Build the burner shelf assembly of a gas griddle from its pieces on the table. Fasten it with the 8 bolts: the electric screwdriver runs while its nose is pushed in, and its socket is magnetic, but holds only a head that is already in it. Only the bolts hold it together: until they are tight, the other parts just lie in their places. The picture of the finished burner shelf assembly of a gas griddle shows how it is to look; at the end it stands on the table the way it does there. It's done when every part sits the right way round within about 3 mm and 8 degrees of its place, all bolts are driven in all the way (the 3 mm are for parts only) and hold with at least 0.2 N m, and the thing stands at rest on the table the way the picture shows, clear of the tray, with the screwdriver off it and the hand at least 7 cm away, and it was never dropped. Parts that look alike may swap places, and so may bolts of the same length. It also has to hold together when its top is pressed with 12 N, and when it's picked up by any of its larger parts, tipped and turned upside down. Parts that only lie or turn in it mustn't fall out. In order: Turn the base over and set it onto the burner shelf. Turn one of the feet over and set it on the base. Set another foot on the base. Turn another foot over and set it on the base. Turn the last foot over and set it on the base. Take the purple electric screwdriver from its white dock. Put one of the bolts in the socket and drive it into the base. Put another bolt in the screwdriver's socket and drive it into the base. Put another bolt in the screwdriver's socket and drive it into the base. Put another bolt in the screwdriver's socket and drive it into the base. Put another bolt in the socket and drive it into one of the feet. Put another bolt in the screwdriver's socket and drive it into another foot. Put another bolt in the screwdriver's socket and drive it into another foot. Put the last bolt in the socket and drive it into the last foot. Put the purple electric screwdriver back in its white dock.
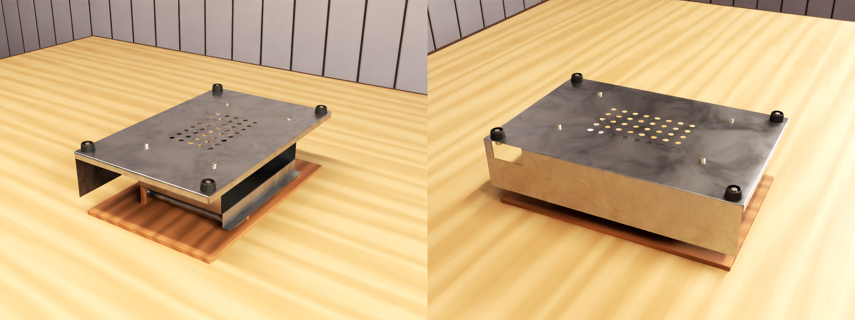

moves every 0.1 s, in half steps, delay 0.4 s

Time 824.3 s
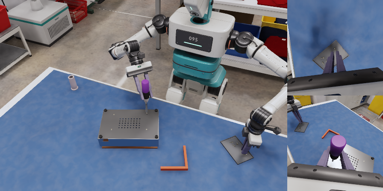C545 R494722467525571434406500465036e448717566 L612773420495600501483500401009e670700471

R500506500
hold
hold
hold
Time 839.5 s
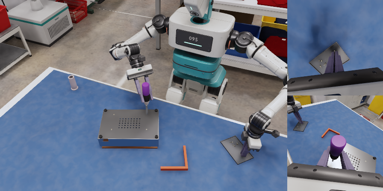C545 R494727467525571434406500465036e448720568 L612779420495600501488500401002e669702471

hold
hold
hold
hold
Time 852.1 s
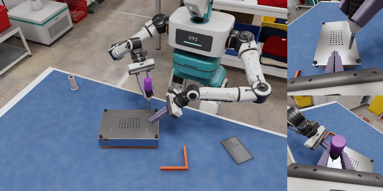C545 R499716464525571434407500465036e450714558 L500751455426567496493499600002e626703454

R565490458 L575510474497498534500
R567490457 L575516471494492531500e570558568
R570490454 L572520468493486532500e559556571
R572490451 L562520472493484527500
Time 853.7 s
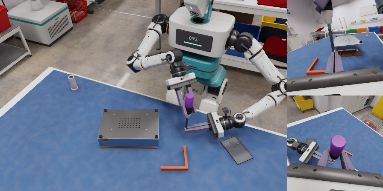C545 R543716434525571434406500465036e479707522 L540753440402515491491500600002e669727485

hold
hold
hold
hold
hold
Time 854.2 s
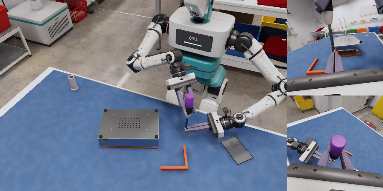C545 R543716434525571434406500465036e479708522 L540753440402515491491500600002e669727484

hold
hold
hold
hold
hold
hold
hold
hold
L500500500
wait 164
R497504503
R496510504
R496514504
R499512501
R499510501
R499508501
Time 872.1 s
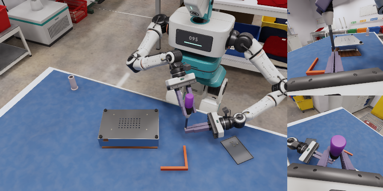C545 R543717435525571434406500465036e479708522 L540753440402515491491500600002e669727484

R499508501
R500508500
R500508500
R500508500
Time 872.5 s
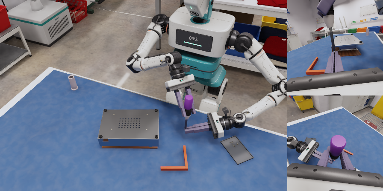C545 R542719435525571434407500465036e478710523 L540754440402515491491500600002e669727484

R499510501
R500510503
R500510503
R501510501
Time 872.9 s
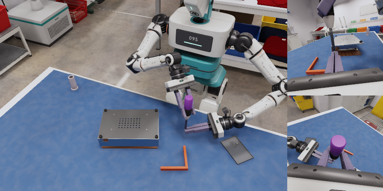C545 R542720435525571434406500465036e478710524 L540754440402516491491500600002e669727484

hold
hold
R501502501
R501500501
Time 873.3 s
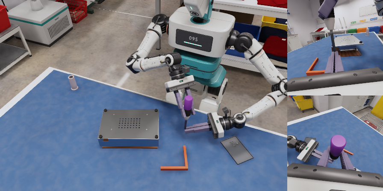C545 R542720435525571434406499465036e478711524 L540754440402515491491500600002e669727485

R503498500
R503496500
hold
hold
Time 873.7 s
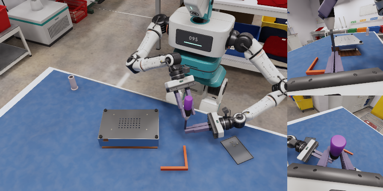C545 R542720435525571434406499465036e478711524 L540754440402515491491500600002e669727484

hold
hold
hold
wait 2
R501498501
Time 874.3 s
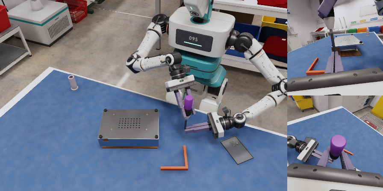C545 R542720435524571434406499465036e478710524 L540753440402515491491500600002e669727484

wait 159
L500500500500500500518
hold
hold
hold
R500496500 L501502501
R499484501 L516502502
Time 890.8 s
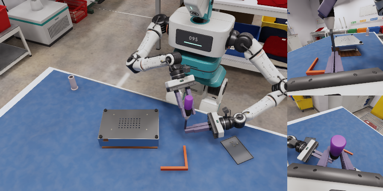C545 R542720435524571434406499465036e478710523 L540753440401515491491500600002e669727484

R493472504 L531502500501500499500
R477470511 L541504496510498496500
R455476517 L544508488523498492500
R432484525 L535514476541498482500
